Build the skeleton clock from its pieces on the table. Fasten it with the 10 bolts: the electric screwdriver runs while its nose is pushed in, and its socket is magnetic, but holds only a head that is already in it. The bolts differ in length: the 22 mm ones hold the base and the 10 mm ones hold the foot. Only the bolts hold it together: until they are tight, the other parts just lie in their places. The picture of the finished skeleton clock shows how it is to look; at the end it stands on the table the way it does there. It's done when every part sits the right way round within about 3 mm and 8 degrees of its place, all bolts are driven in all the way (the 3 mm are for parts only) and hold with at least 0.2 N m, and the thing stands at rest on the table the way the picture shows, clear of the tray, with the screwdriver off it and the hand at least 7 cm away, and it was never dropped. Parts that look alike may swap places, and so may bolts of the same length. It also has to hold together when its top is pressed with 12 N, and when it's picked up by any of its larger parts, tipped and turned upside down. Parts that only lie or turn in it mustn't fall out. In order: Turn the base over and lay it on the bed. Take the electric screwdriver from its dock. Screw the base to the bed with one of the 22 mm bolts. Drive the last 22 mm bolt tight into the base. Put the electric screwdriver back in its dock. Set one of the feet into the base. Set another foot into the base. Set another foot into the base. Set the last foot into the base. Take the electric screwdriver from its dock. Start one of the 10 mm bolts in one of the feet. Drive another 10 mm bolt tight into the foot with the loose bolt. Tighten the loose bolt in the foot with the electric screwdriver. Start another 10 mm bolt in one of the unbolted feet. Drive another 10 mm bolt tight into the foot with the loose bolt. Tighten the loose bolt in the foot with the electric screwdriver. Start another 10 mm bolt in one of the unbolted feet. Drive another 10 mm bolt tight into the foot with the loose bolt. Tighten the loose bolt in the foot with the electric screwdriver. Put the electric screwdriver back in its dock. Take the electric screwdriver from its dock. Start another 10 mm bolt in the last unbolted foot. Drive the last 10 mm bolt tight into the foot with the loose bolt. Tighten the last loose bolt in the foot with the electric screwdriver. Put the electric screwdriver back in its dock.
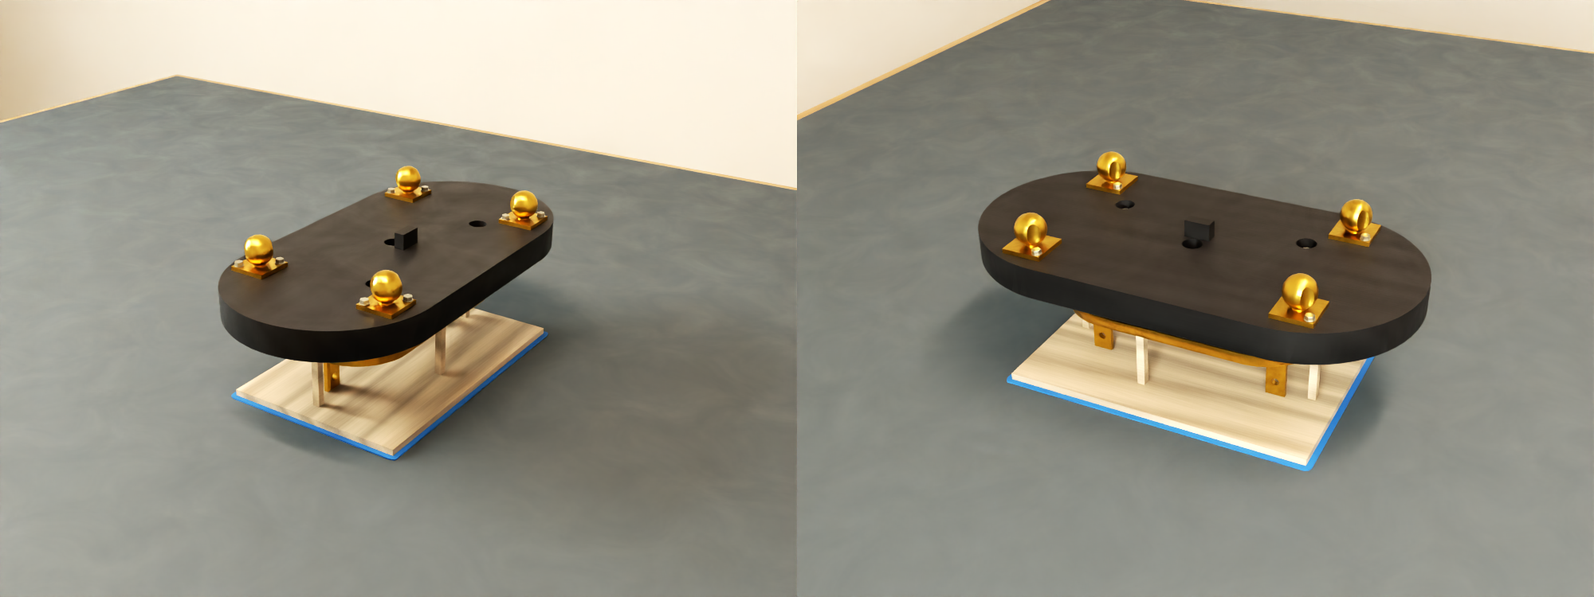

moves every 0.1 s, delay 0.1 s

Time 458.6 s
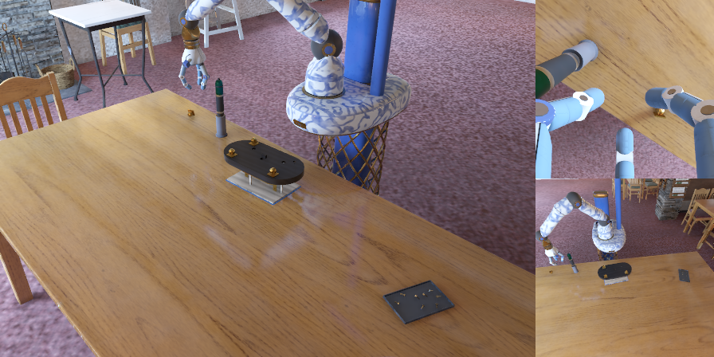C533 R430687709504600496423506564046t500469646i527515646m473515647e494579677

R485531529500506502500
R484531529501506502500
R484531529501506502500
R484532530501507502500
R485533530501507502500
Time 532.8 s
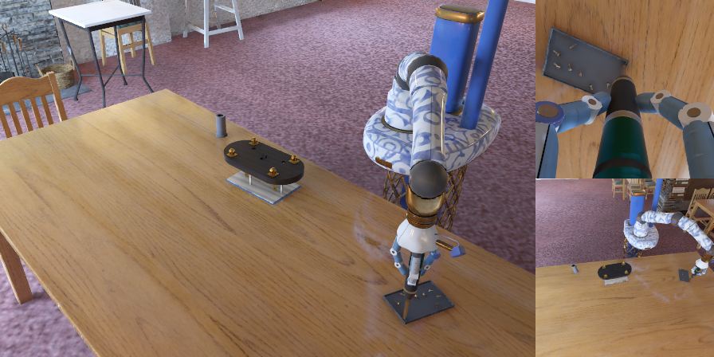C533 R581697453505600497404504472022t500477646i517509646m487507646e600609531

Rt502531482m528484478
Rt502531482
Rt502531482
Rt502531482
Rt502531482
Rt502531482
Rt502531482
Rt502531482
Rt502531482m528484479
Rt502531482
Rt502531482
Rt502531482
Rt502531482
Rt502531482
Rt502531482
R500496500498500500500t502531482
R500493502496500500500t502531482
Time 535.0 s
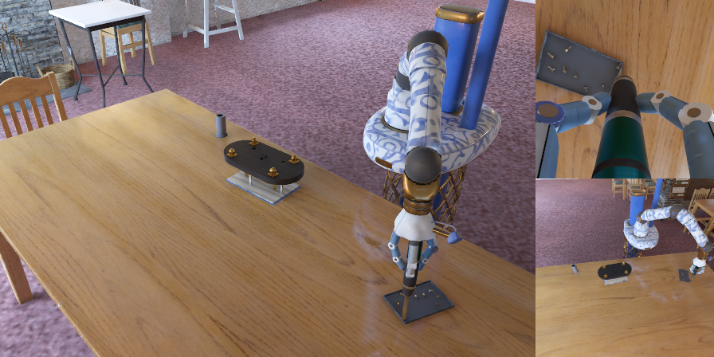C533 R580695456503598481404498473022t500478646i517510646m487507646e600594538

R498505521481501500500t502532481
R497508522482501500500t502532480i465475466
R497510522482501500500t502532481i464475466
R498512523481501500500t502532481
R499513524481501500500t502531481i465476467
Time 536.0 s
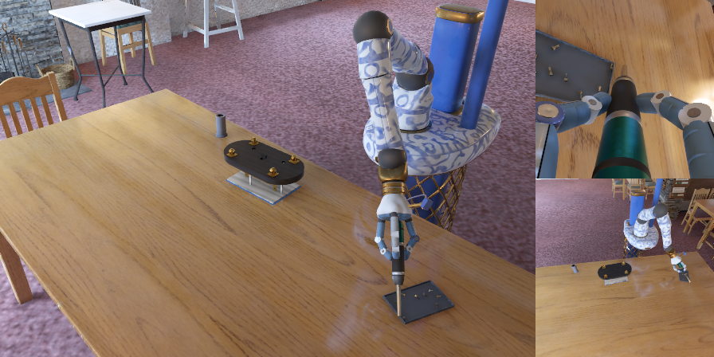C533 R579705480499561421403480486022t500478646i517509646m487507646e568592556

R504520522482501500500t502531481
R503520519484501500500t502531481i465475466
R501517514488500500500t502531481
R501512509493500500500t502531481m528485479
R501507505496500500500t502530482
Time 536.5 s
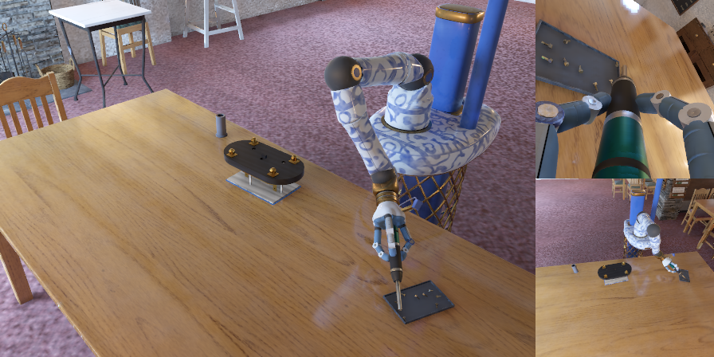C533 R581715491499535406403477493022t500478646i517509646m487507646e553620556

Rt502530482
Rt502531482
Rt502531481
R500500500t502531482i464475466
Rt502531482
Rt502531482
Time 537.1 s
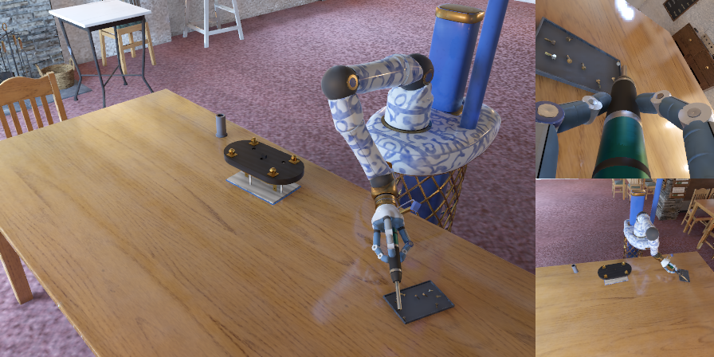C533 R581717492499532405403477494022t500478646i517509646m487507646e552624556

Rt502531482
Rt502531481
Rt502531481
Rt502531482
Rt502531482i465475466
Rt502531482
Rt502531482
Rt502531482
Rt502531482
Rt502531482
Rt502531482
Rt502531482
Rt502531482
Rt502531482
Rt502531482
Rt502531481
Rt502531481
Rt502531482
R503500500t502530482
R506501499t502531482
R505504498t502531481
R502506497500499500500t502531481
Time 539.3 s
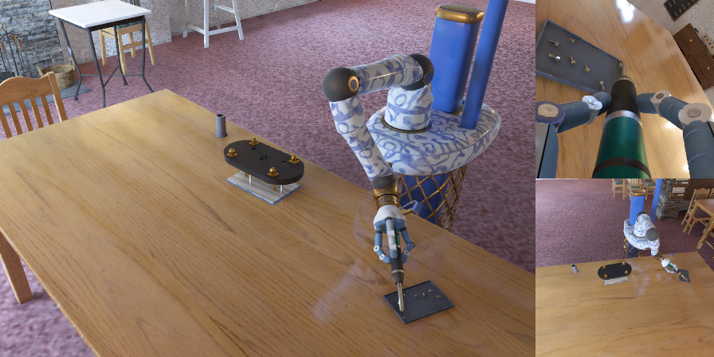C533 R583717492499532405403477494022t500478646i517509646m487507646e553625555

R500504496t502531482
R499502496t502530482
R499501496500500499500t502531482
R500500496t502531482
R501500497t502530482
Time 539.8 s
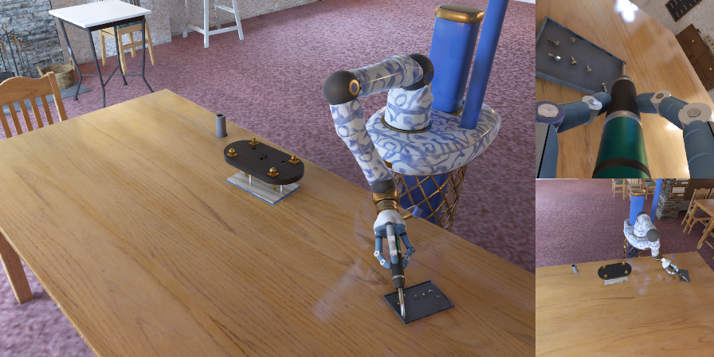C533 R583720489500532405403478493022t500478646i517509646m487507646e553627554

R501499497500501497500t502530482
R501499498500505488500t502530482
R501500498499509478500t502530482e490509511
R500501499499512470500t502530482
R500500499499514466500t502530482i465476467
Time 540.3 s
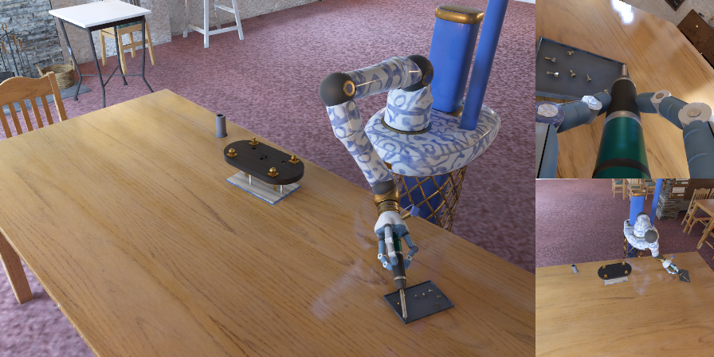C533 R583721489499531405400502502022t500478646i517509646m487507646e551629557

R501500499498514465500t502530482
R501500499498514464500t502530482
R501500498498514464500t502530482i464476466
R502499498498514464500t502530482
R502499498498514464500t502530482
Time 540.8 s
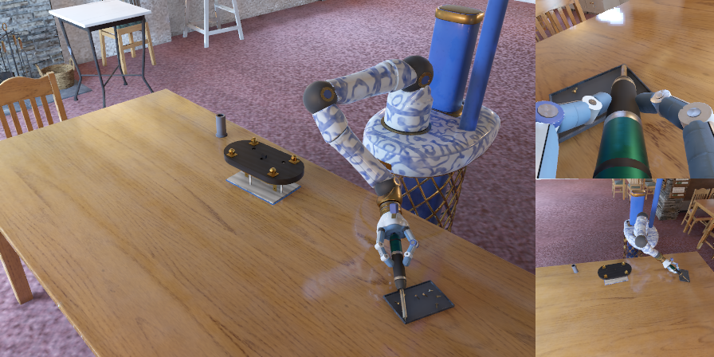C533 R585725490495530405427564524022t500478646i517509646m487507646e542641570

R502499498498514466500t502531482i465476468
R501498498499512471500t502531482e496521520
R501498498499509478500t502531481i465476467
R500500498499505488500t502531481
Rt502531481
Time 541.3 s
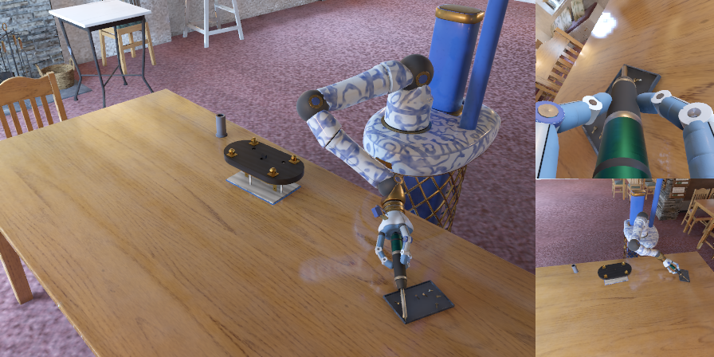C533 R589726491491532406475591533022t500478646i517510646m487508646e538653583

R500500498t502531481
Rt502531481
Rt502531481
Rt502531481
Rt502531481
Rt502531481
R500499499t502531481
R500499501t502531481
R500498503t502531481m528484479
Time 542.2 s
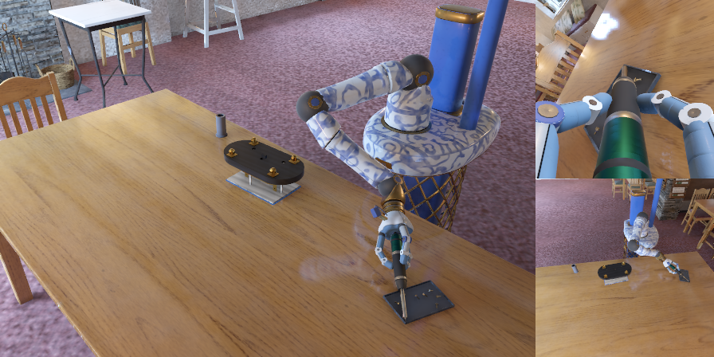C533 R589726491491532406476591533022t500478646i517510646m487508646e538654584

R501497507t502531481
R502497510t502531481
R504498510t502531481
R504499508t502531481
R502499504t502531481
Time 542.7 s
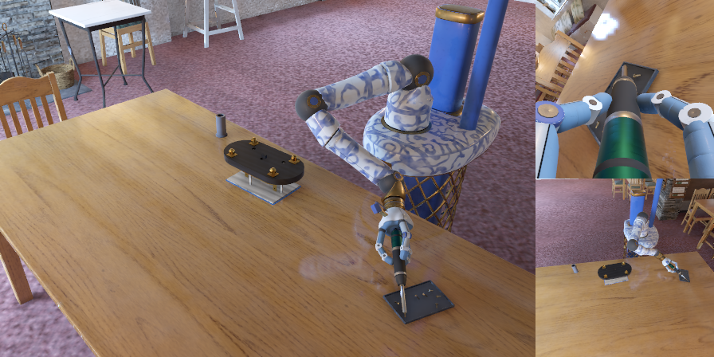C533 R590725494491532406476591533022t500478646i517510646m487508646e537654586

Rt502531481
Rt502531481
Rt502531481
Rt502531481
Rt502531481
Rt502531481
Rt502531481
Rt502531481
Rt502531481
Rt502531481
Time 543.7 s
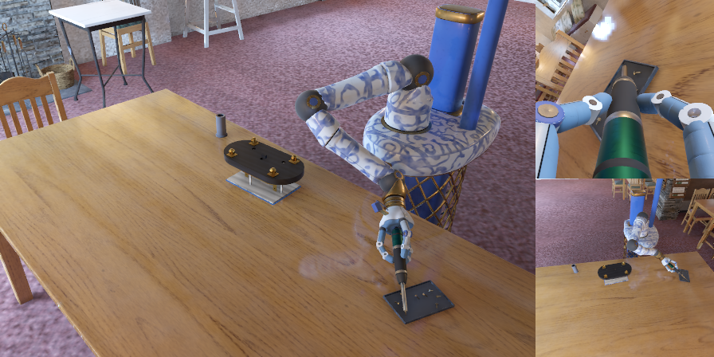C533 R590725495491532406476591533022t500478646i517510646m487508646e537654586

Rt502531481
Rt502531481
Rt502531481
Rt502531481
Rt502531481
Rt502531482
Rt502530482
Rt502530482
Rt502531481
Rt502531481
Rt502531482
Rt502530482
Rt502530482
Rt502530482
Rt502531482
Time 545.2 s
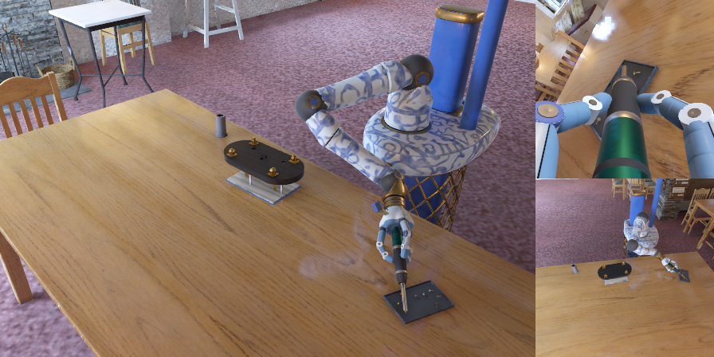C533 R590725495491532406476591533022t500478646i517510646m487508646e537654586

Rt502531482
Rt502530482
Rt502530482
Rt502530482
Rt502530482
Rt502530482
Rt502530482
R498497500t502530482
R495494500t502530482
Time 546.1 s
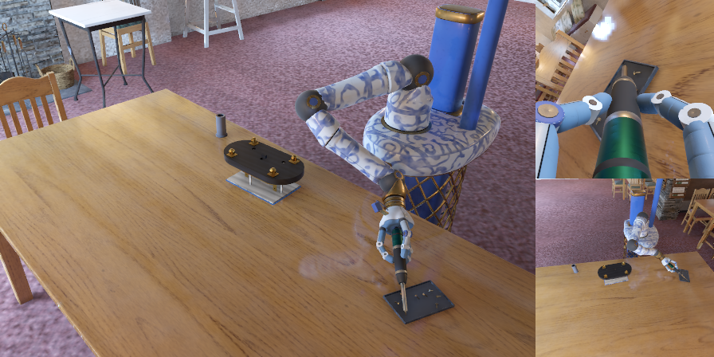C533 R590725495491532406476591533022t500478646i517510646m487508646e537654586

R488489501502500500500t502530482
R480486501504500500500t502530482
R470484500505499501500t502530482e493458511
R463482500507499501500t502530482
R460481501508500501500t502530482
